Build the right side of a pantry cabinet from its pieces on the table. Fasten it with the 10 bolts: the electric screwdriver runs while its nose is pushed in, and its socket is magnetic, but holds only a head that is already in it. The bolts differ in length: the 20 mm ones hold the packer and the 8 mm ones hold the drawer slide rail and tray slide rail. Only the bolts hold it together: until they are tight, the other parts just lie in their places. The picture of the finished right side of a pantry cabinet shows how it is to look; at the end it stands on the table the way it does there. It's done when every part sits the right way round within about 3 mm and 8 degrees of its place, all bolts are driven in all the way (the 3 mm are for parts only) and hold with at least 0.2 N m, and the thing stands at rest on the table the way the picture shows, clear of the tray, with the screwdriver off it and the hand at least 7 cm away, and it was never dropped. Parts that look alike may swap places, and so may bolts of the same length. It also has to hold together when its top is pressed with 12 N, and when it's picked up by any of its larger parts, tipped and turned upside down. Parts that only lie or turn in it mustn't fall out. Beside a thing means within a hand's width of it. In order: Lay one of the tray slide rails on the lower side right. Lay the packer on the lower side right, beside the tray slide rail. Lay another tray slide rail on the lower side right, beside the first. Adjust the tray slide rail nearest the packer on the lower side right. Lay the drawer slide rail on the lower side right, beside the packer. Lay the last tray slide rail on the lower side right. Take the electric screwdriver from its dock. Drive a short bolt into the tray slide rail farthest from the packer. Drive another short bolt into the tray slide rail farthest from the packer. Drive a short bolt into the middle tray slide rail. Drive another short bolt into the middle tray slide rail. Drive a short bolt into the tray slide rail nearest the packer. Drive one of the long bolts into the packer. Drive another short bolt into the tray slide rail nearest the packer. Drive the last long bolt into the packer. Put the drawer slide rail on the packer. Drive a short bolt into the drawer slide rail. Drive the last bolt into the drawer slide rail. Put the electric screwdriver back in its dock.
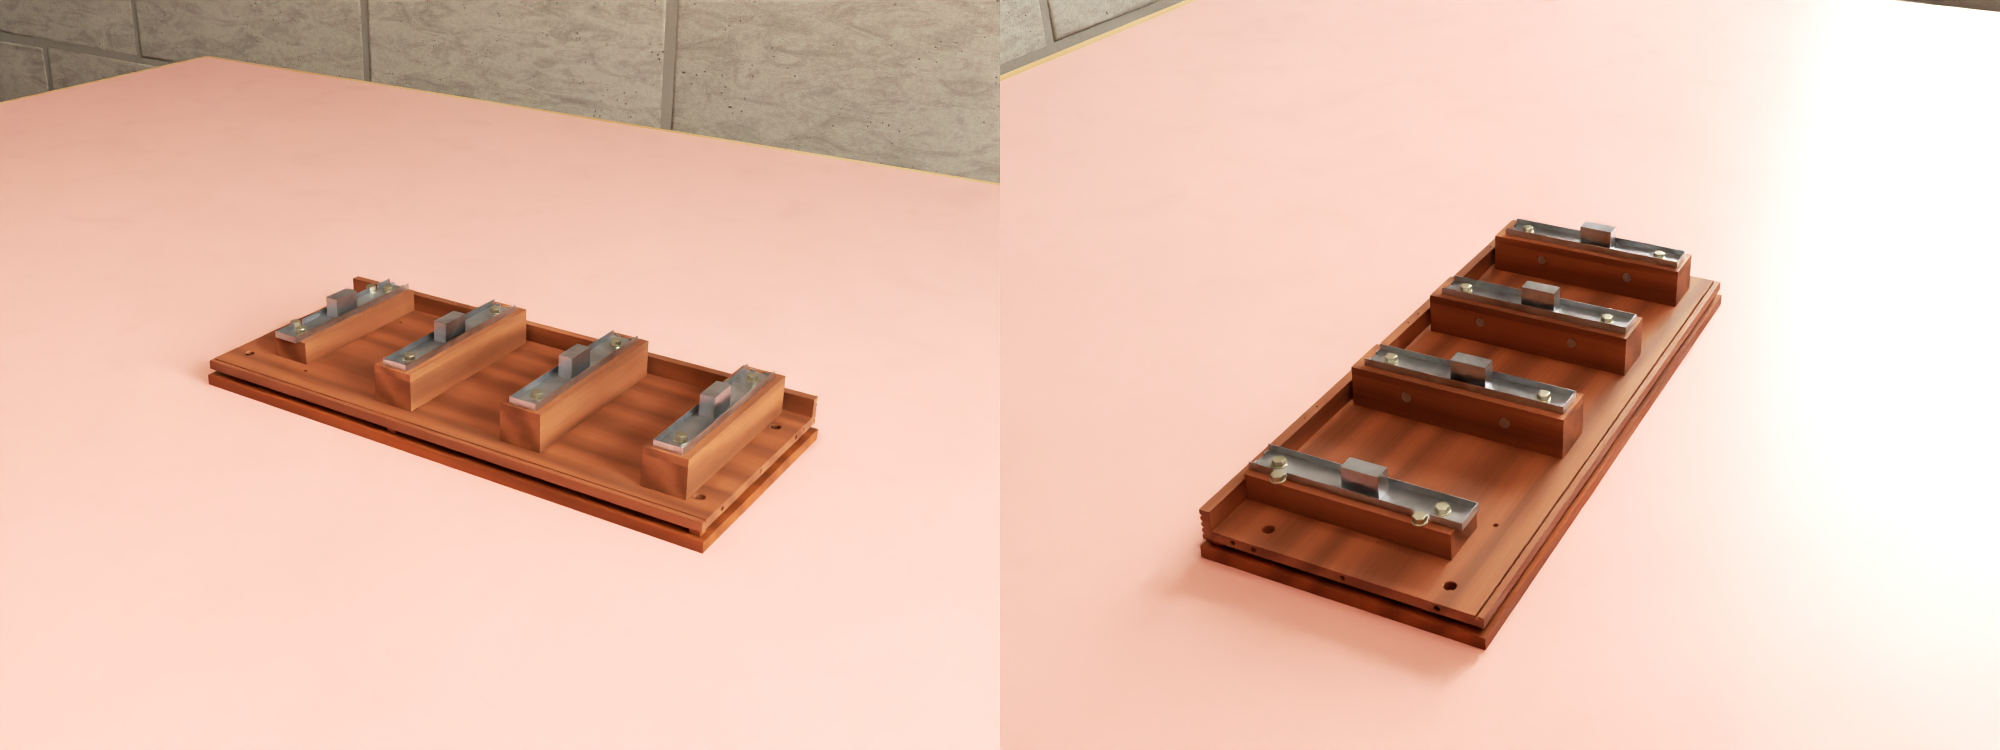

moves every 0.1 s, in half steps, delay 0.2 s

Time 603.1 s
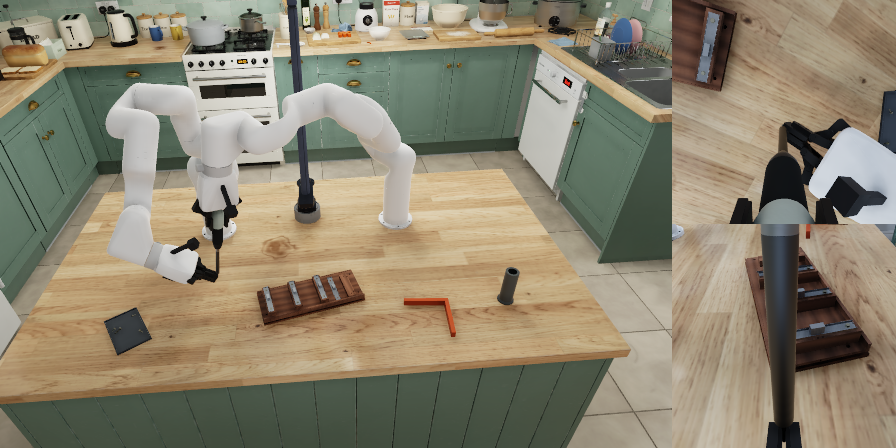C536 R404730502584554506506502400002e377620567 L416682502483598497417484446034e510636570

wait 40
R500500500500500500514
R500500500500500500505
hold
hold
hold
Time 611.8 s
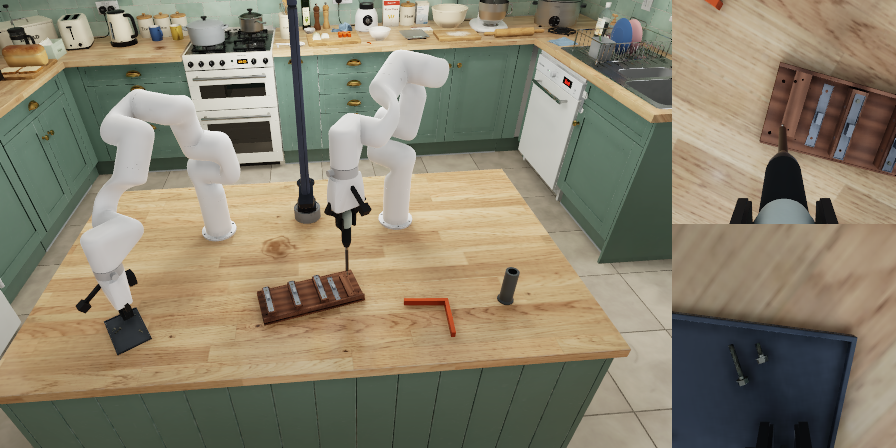C536 R340749484499600499432500573011e377623559 L504696518500600498416499446034e560616609

hold
hold
hold
hold
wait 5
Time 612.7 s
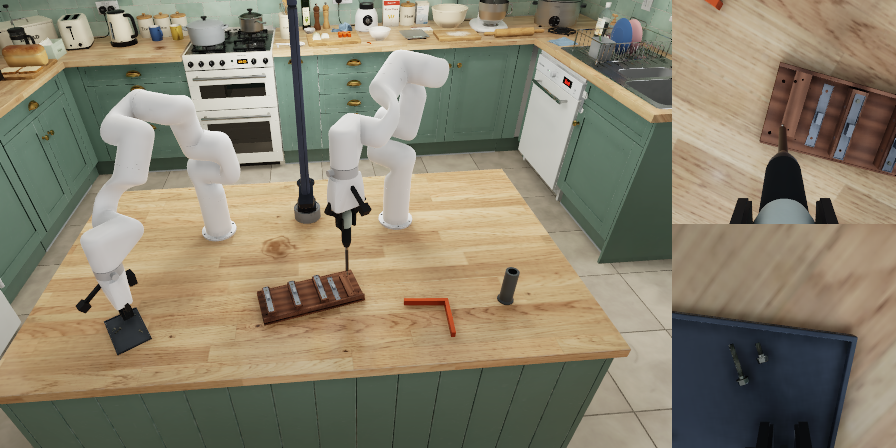C536 R340749484499600499432500573011e377623559 L504696518500600498416499446034e560616609

hold
hold
hold
hold
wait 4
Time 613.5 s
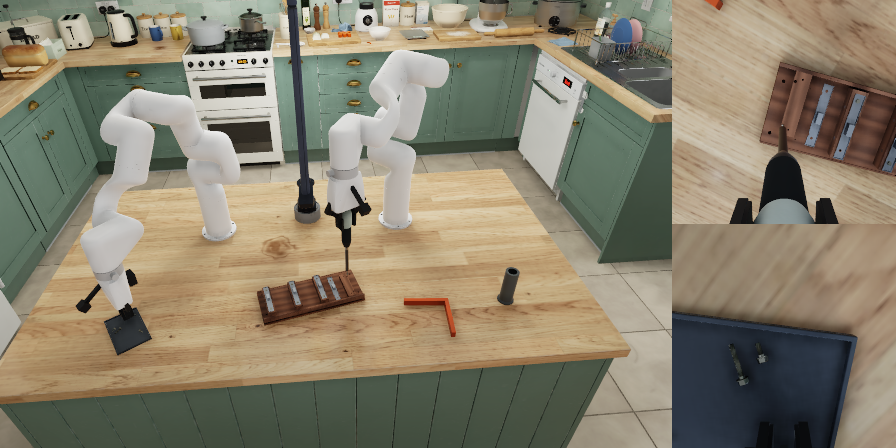C536 R340749484499600499432500573011e377623559 L504696518500600498416499446034e560616609

hold
hold
hold
hold
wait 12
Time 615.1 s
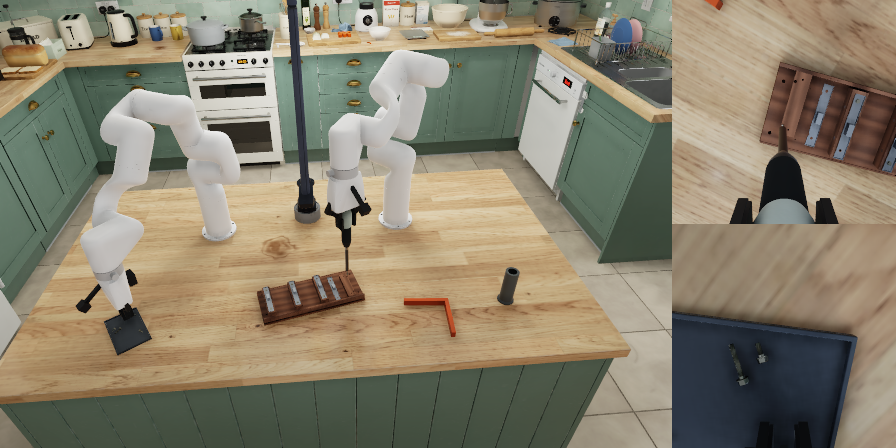C536 R340749484499600499432500573011e377623559 L504696518500600498416499446034e560616609

hold
hold
hold
hold
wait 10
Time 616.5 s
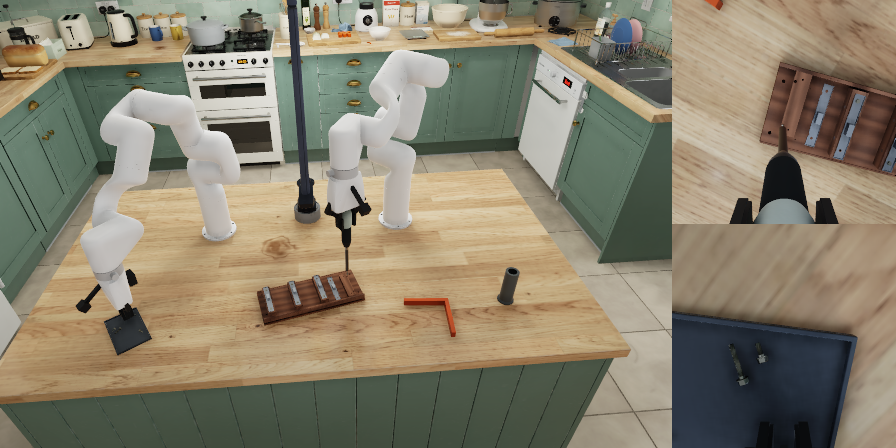C536 R340749484499600499432500573011e377623559 L504696518500600498416499446034e560616609

hold
hold
hold
hold
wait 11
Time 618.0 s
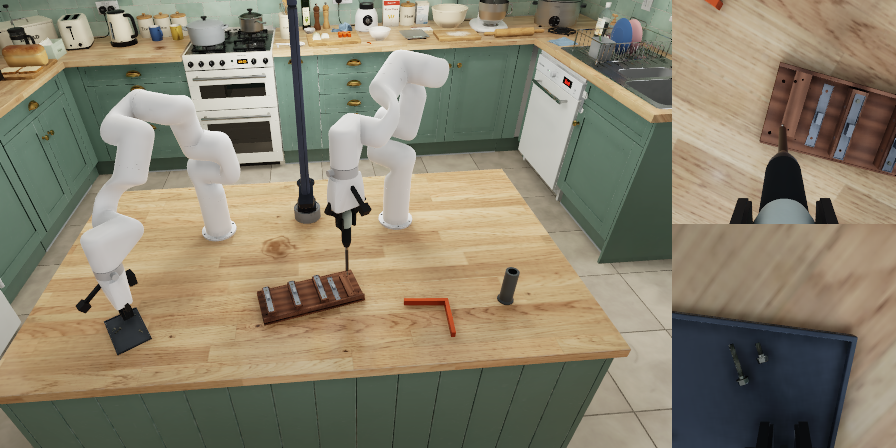C536 R340749484499600499432500573011e377623559 L504696518500600498416499446034e560616609

hold
hold
hold
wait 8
L498502502
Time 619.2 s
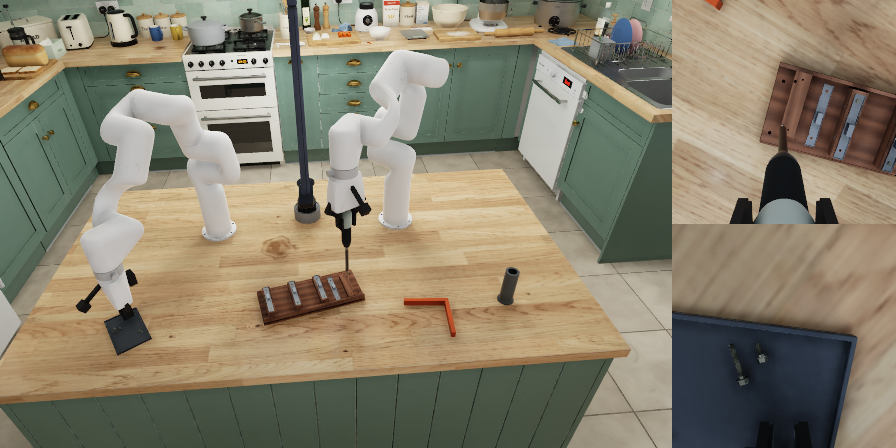C536 R340749484499600499432500573011e377623559 L504696518500600498416499446034e560616609

L498506502
L500510502
L500510500
L502510500
L502510500
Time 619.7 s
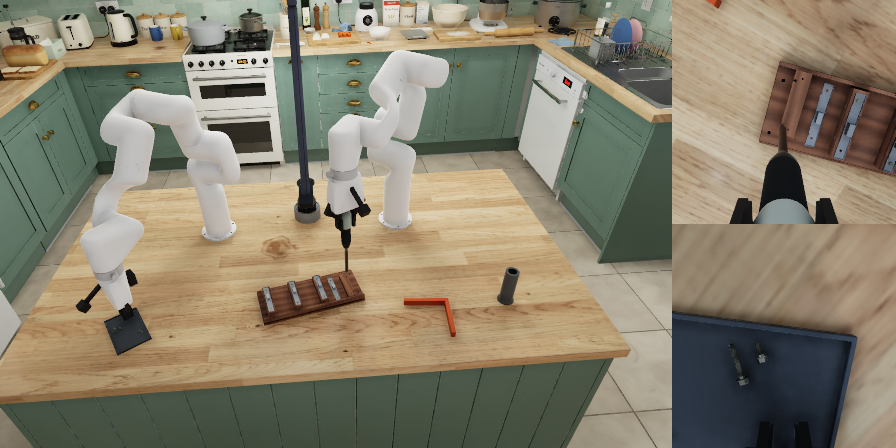C536 R340749484499600499432500573011e377623559 L503698518500600498416499446034e559616609

L500508500
L500508500
L500508500
L500504500
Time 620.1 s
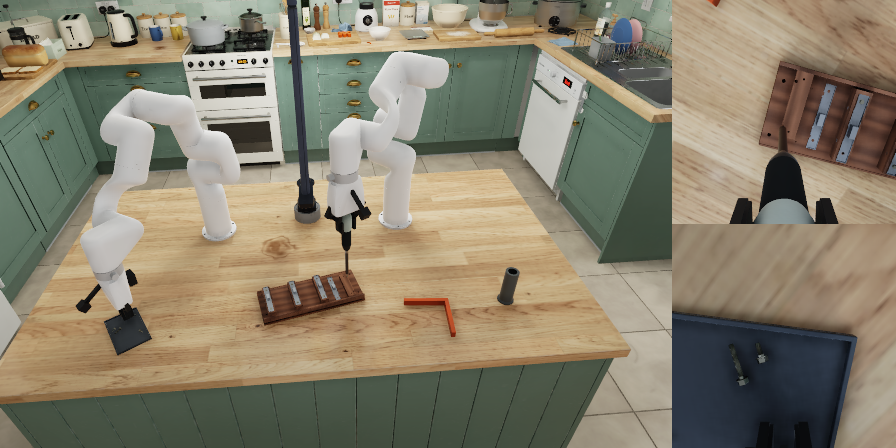C536 R340749484499600499432500573011e377623559 L504700518500600498416499446034e559616608

L500502500
L500502500
hold
L500498500
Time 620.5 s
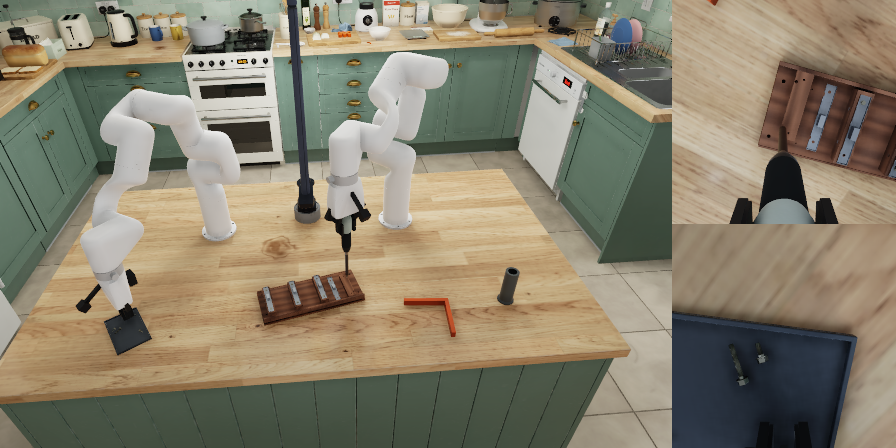C536 R340749484499600499432500573011e377623559 L504701518500600498416499446034e559616608

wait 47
R500502500
R500506498 L498500500
R500512498
R500512498 L498500500
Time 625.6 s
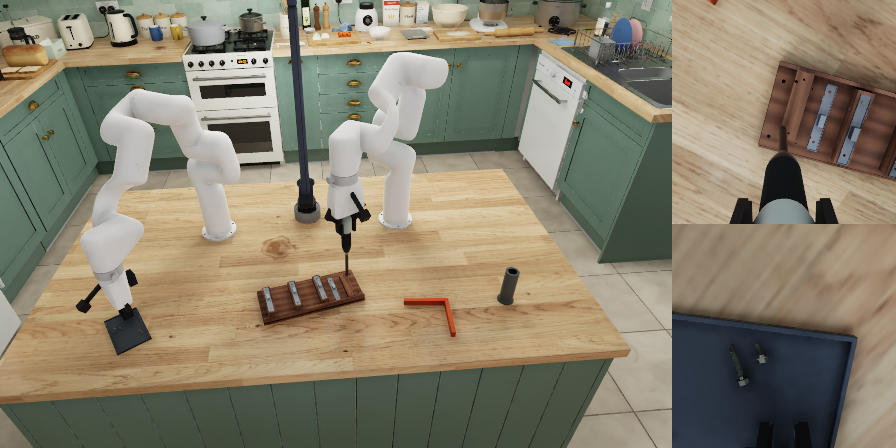C536 R340750484499600499432500573011e377623558 L504701518500600498416499446034e559616608

R500508500 L498500500
R500506500
hold
R500504502 L502500500
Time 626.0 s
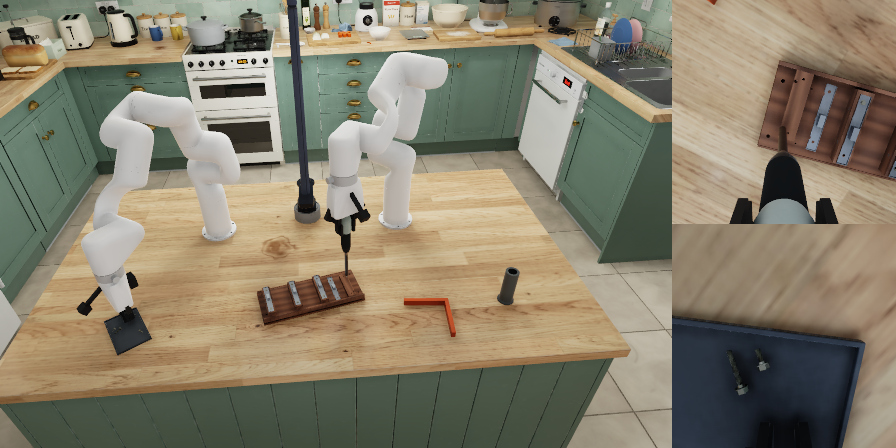C536 R340752484499600499432500573011e376624557 L503701518501600498416499446034e558615608

hold
hold
hold
hold
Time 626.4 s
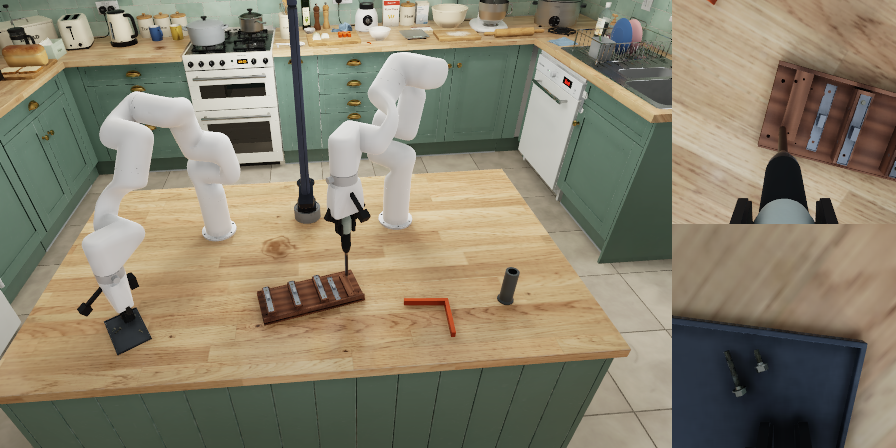C536 R340752484499600499432500573011e376624557 L503701518500600498416499446034e559616608

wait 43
R500500500500500500489
hold
L502500500
L502502498
hold
hold
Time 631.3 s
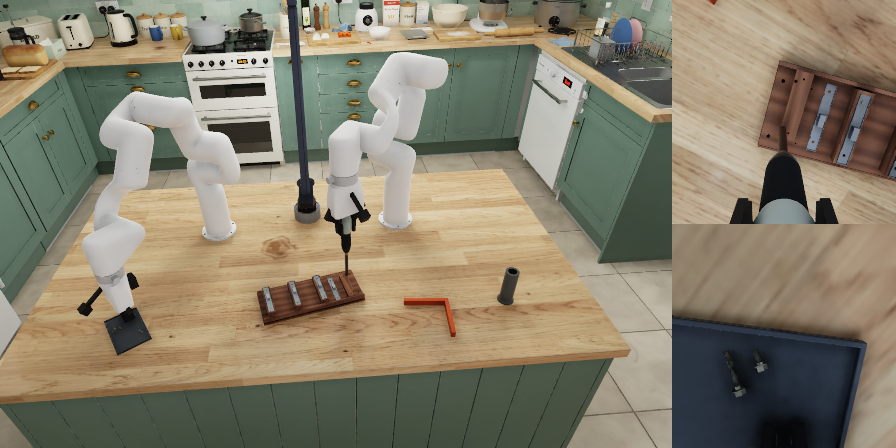C536 R340752484499600499432500573007e376624557 L504701518500600498416499446034e559616608

hold
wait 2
L500500498
hold
L500502500
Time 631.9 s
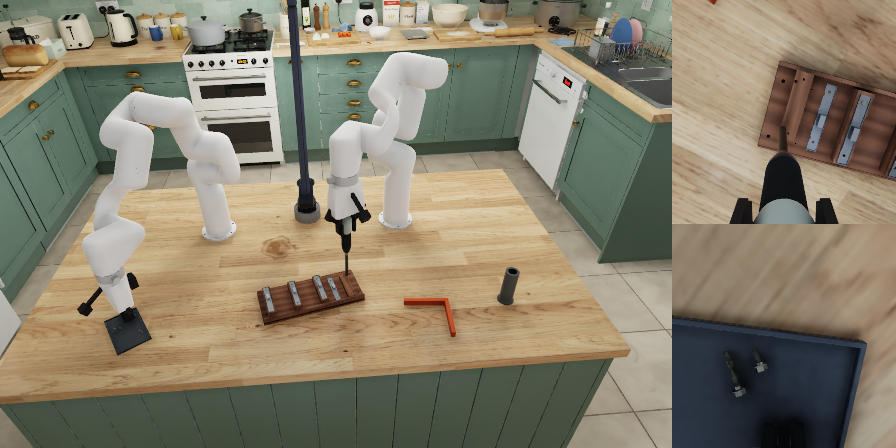C536 R340752484499600499432500573006e376624557 L504701518500600498416499446034e559616608

L500502502
hold
hold
hold
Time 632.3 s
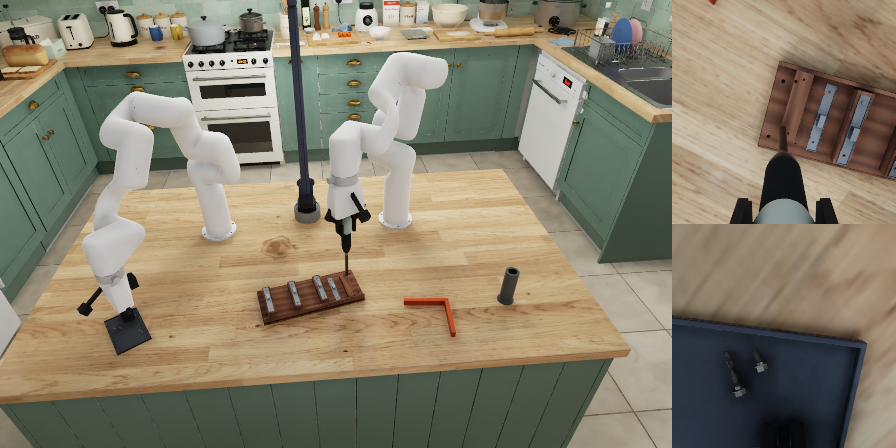C536 R340752484499600499432500573006e376624557 L504701518500600498416499446034e559616608

L500502500
hold
hold
hold
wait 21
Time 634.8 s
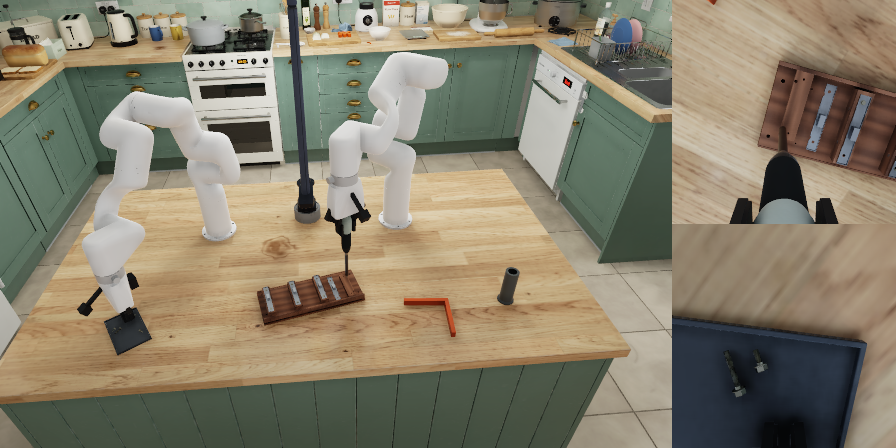C536 R340752484499600499432500573006e376624557 L504701518500600498416499446034e559616608

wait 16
L500504500
L500506500
L500508500
hold
hold
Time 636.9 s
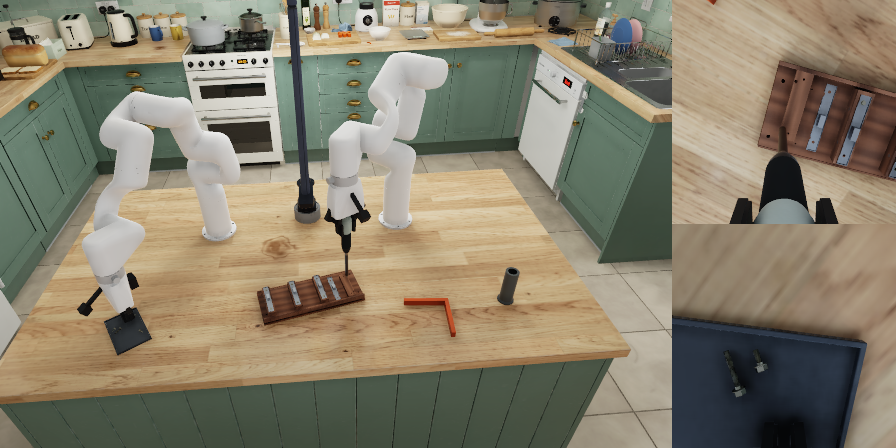C536 R340752484499600499432500573006e376624557 L503702518500600498416499446034e558615608

hold
hold
hold
L500506500e493500505
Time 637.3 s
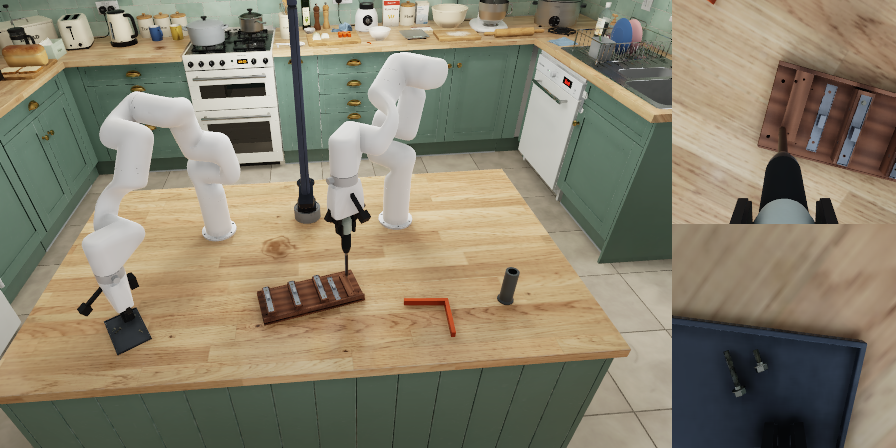C536 R340752484499600499432500573006e376624557 L503702518500600498416499446034e558615608

L500508500
hold
hold
L500508502
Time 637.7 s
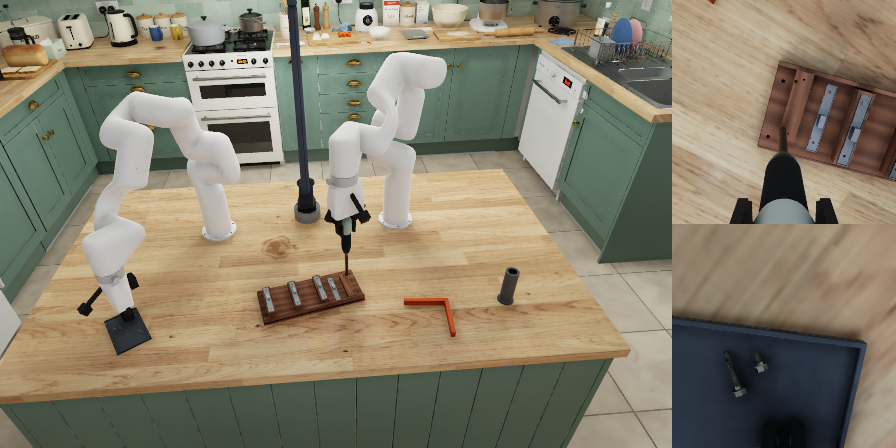C536 R340752484499600499432500573006e376624557 L503702518500600498416499446034e557615608

hold
hold
hold
L500508500
